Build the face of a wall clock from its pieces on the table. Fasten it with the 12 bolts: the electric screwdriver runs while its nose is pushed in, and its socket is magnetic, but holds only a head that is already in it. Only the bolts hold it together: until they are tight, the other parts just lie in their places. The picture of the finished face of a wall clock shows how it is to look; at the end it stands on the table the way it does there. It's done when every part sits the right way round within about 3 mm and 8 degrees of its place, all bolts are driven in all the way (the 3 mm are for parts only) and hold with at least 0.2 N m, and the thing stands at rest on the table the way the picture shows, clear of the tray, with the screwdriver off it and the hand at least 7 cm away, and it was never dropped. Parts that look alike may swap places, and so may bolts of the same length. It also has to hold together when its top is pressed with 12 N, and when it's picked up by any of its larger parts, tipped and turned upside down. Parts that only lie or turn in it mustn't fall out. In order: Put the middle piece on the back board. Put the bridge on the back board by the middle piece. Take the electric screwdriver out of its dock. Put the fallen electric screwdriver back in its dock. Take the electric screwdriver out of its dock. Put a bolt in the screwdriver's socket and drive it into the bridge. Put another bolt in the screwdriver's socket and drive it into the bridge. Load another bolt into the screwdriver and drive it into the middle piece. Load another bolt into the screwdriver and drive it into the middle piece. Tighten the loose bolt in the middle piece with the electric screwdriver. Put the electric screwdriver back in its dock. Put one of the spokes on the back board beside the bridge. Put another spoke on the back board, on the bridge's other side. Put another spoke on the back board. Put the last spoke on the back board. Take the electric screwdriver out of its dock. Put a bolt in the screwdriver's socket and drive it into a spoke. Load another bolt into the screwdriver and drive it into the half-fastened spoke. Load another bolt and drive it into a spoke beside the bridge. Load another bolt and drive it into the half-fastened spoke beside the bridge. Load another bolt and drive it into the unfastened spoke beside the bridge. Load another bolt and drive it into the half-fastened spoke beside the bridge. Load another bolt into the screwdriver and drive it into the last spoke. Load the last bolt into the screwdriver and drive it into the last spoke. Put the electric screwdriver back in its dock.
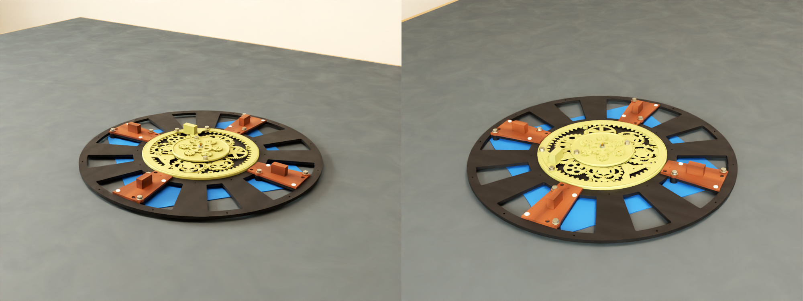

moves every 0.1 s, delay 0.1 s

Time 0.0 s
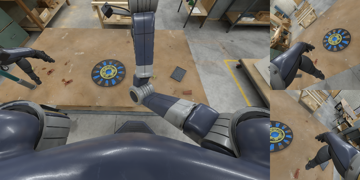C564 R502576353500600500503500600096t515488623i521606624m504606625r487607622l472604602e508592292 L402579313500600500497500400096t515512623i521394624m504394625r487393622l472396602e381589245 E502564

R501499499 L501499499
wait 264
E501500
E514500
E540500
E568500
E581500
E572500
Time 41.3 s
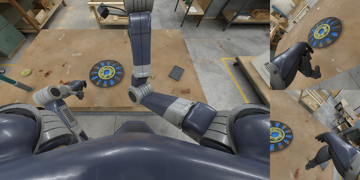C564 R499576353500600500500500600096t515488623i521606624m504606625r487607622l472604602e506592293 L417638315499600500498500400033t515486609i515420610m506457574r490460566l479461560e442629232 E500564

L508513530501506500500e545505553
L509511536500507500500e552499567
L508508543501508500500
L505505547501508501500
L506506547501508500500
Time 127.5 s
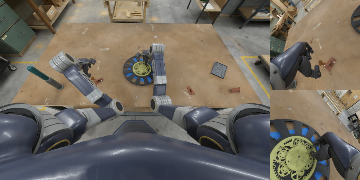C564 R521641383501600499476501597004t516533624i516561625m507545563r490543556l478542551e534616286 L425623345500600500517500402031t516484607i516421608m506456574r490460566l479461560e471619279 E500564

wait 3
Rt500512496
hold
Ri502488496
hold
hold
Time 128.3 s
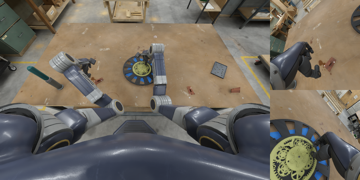C564 R521641383501600499476501597004t515533624i516561625m507545563r490543556l478542551e534616286 L425623345500600500517500402031t516484607i516421608m506456574r490460566l479461560e471619279 E500564

hold
hold
Rt502512496
hold
hold
hold
hold
hold
hold
hold
hold
hold
hold
hold
hold
hold
hold
Rt501512496
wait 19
Rt500507498i501493498
R500499499t500501500i500499500
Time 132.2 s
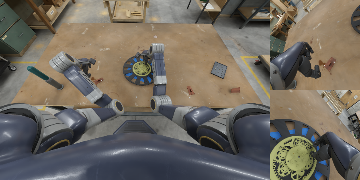C564 R521641383501600499476501597004t516533624i516561625m507545563r490543556l478542551e534616286 L425623345500600500517500402031t516484607i516421608m506456574r490460566l479461560e471619279 E500564

R500498499t500499500i500501500
Rt500498500i500502500
Rt500497500i500503500
Ri500503500
Rt500497500m500499502r500499502l500499502
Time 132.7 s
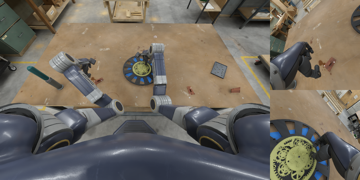C564 R521641383501600499476501597009t515530624i515564625m507545563r490543555l478542551e534616287 L425623345500600500517500402031t516484607i516421608m506456574r490460566l479461560e471619279 E500564

Rm500499506
Ri500501500r500498508l500498505
Rt500499500r500498508l501498505
R501499499m499500502r500499506l500499505
R501498499m499500502r500500503l500500503
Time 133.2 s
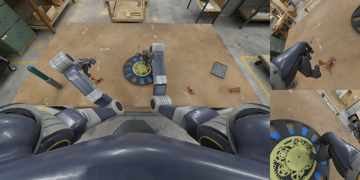C564 R521640383501600499476501597012t515528624i515567625m507543569r490540563l479539556e534616287 L425623345500600500517500402031t516484607i516421608m506456574r490460566l479461560e471619279 E500564

R500497499m500500502l500500502
R500496499m500500502
R500496499m500500502
Rm500500502
Rm500500502
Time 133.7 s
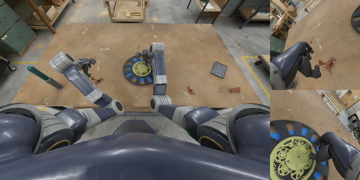C564 R521639383501600499476501597013t515527624i516567625m506543572r490540566l479539559e534616287 L425623345500600500517500402031t516484607i516421608m506456574r490460566l479461560e471619279 E500564

R500499499m500500502
hold
Rm500501501
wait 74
Lt504499501m500500501
Lt524487504i502500499m500497508r499500503
Lt545467499i504499498m499488522r499496514l498498507
Lt547448485i505498498m499474529r497482529l495492519
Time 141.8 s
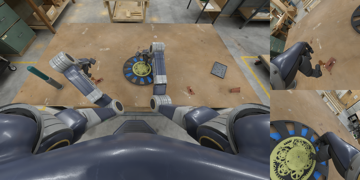C564 R521639383501600499476501597013t515527624i516567625m506544574r490540566l479539559e534616287 L425623345500600500517500402024t532477611i517421607m506455580r490460569l479461560e471619279 E500564

Lt526439472i503498498m499466526r497469532l490479526
Lt504453474i503499499m500477513r497470522l494475520
Lt493473484m500486505r499484508l495483511
Lm500493501r500490503l496492504
Lt496496498l497495502
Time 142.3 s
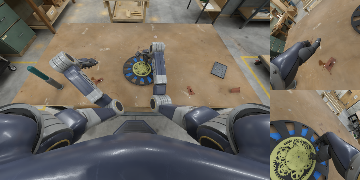C564 R521639383501600499476501597013t515527624i516567625m506544574r490540566l479539559e534616287 L425623345500600500517500402000t568409582i522419605m505421610r486427605l471436589e471619279 E500564

Lt498499501
R501493499 Lt499499500r500499500
R501484499 Lt500499499
R500478499
R500477499
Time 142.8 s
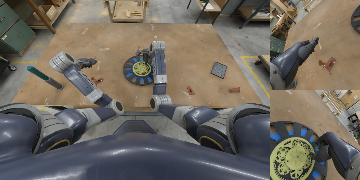C564 R521635383501600499476501597013t515527624i516567625m506544574r490540566l479539559e533614289 L425623345500600500517500402000t564405580i523419605m505416611r487422606l468432591e471619279 E500564

R500484499
R500493500
hold
hold
hold
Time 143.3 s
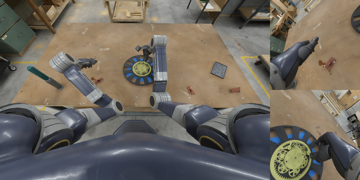C564 R521629383501600499476501597013t515527624i516567625m506544574r490540566l479539559e533613290 L425623345500600500517500402000t564404580i523419605m505416611r487422606l468432591e471619279 E500564

B500504500
B500515500
B500530500
B500544500
B500552500
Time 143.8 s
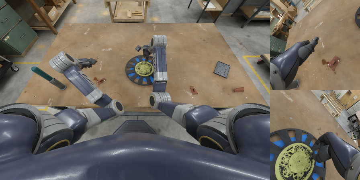C564 R520630383500600499476501597013t515527624i516567625m506544574r490540566l479539559e533613290 L424622345499600500517500401000t564404580i523419605m505416611r487422606l468432591e471619279 E500564

B500555500
B500552500
B500543500
B500530500
B500515500
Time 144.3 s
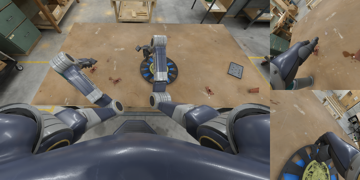C564 R521629383501600499476501597013t515527624i516567625m506544574r490540566l479539559e536613290 L426623345500600500517500402000t564404580i523419605m505416611r487422606l468432591e474619279 E500564

hold
hold
hold
hold
hold
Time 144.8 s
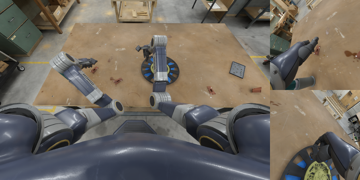C564 R520630383500600499476501597013t515527624i516567625m506544574r490540566l479539559e532613290 L425622345500600500517500401000t564404580i523419605m505416611r487422606l468432591e470619279 E500564

hold
hold
hold
hold
hold
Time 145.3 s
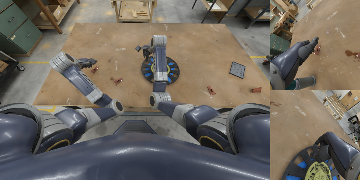C564 R521630383501600499476501597013t515527624i516567625m506544574r490540566l479539559e533613290 L425623345500600500517500402000t564404580i523419605m505416611r487422606l468432591e471619279 E500564

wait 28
Le496502499
Le488506496
Le482509493
Le481509493
Le483507494
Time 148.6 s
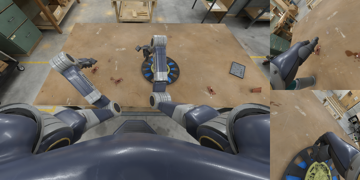C564 R521630383501600499476501597013t515527624i516567625m506544574r490540566l479539559e533613290 L425623345500600500517500402000t564404580i523419605m505416611r487422606l468432591e464622276 E500564

hold
hold
hold
hold
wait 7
Le497501499
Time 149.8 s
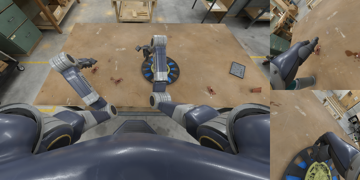C564 R521629383501600499476501597013t515527624i516567625m506544574r490540566l479539559e533613290 L425623345500600500517500401000t564404580i523419605m505416611r487422606l468432591e462623276 E500564

Le488503496
Le481506493
Le479506493
Le479505493
Le480503494
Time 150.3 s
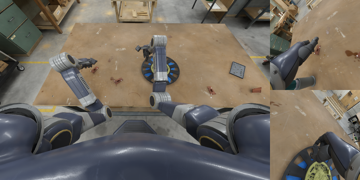C564 R521630383501600499476501597013t515527624i516567625m506544574r490540566l479539559e533613290 L425623345500600500517500401000t564404580i523419605m505416611r487422606l468432591e453626272 E500564

Le481503494
Le482502494
Le482501495
Le483501495
Le483500495
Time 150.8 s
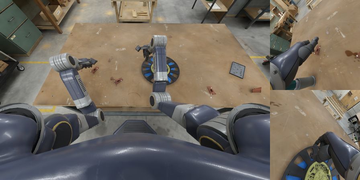C564 R521630383501600499476501597013t515527624i516567625m506544574r490540566l479539559e533613290 L426623345500600500517500401000t564404580i523419605m505416611r487422606l468432591e445627270 E500564

Le483500496
Le482499496
Le482498496
Le482498496
Le481497496
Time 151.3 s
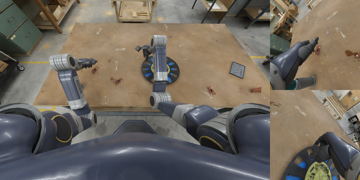C564 R521630383501600499476501597013t515527624i516567625m506544574r490540566l479539559e533613290 L426623345500600500517500401000t564404580i523419605m505416611r487422606l468432591e435627267 E500564

Le480496495
Le479495495
Le478495496
Le476493496
Le475491495
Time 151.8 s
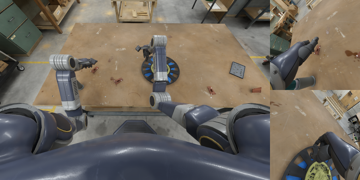C564 R521630383501600499476501597013t515527624i516567625m506544574r490540566l479539559e533613290 L426623345500600500517500401000t564404580i523419605m505416611r487422606l468432591e424625264 E500564

Le474489495
Le472488495
Le470485496
Le469482496
Le468479496
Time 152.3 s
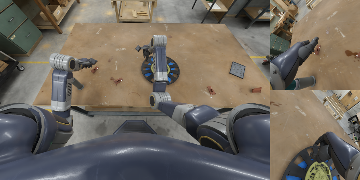C564 R521630383501600499476501597013t515527624i516567625m506544574r490540566l479539559e533613290 L426623345500600500517500401000t564404580i523419605m505416611r487422606l468432591e410619261 E500564

L500497499e471478498
L499490501501500499500
L498480503501500497500e488487509
L496467505501500495500e482478515
L493457507502500494500
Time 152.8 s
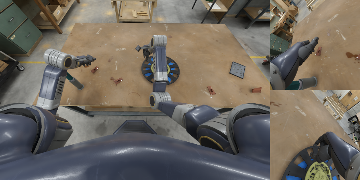C564 R521629383501600499476501597013t515527624i516567625m506544574r490540566l479539559e533613290 L425617346503600501517500401000t564404580i523419605m505416611r487422606l468432591e397609261 E500564

L492451508502500493500e484472520
L492449508502500493500
L492448508502500493500
L493449507502500493500
L493449507502500493500e489469518
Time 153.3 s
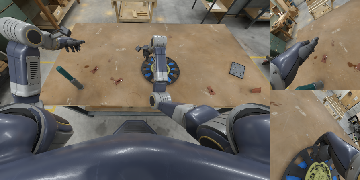C564 R521630383501600499476501597013t515527624i516567625m506544574r490540566l479539559e533613290 L420590351516599504517502402000t564404580i523419605m505416611r487422606l468432591e389594272 E500564

L492449507502500492500
L492449508502500492500
L493451508502500493500
L493451508502500493500e497468514
L491452507503500492500
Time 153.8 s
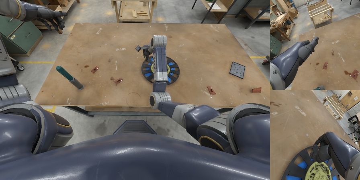C564 R521630383501600499476501597013t515527624i516567625m506544574r490540566l479539559e533613290 L416560357531595508517503402000t564404580i523419605m505416611r487422606l468432591e385573283 E500564

L484459505504500490500
L479469503504500485500
L476482501506500479500
L476492500507500476500
L475499498507500474500
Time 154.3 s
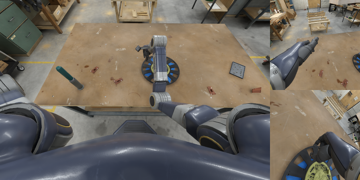C564 R521630383501600499476501597013t515527624i516567625m506544574r490540566l479539559e533613290 L407545359556582515518506402000t564404580i523419605m505416611r487422606l468432591e384570284 E500564

L474502497507500474500
L475505496507499474500e505527491
L476509495507499475500
L476517493507500477500
L476526490506500479500
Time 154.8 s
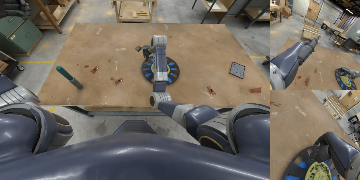C564 R521630383501600499476501597013t515527624i516567625m506544574r490540566l479539559e533613290 L394547358587544524522509403000t564404580i523419605m505416611r487422606l468432591e387584280 E500564

L480536487505500483500
L485544484504500487500
L489548483503501489500
L490549483503501489500
L489548483503500489500e514522485
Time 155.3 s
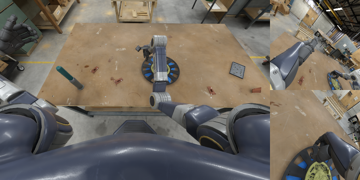C564 R521630383501600499476501597013t515527624i516567625m506544574r490540566l479539559e533613290 L384569351596515526524510404000t564404580i523419605m505416611r487422606l468432591e395602273 E500564

L490548483503500489500
L493547481503500490500
L498543480502500491500
L507532479
L512520480
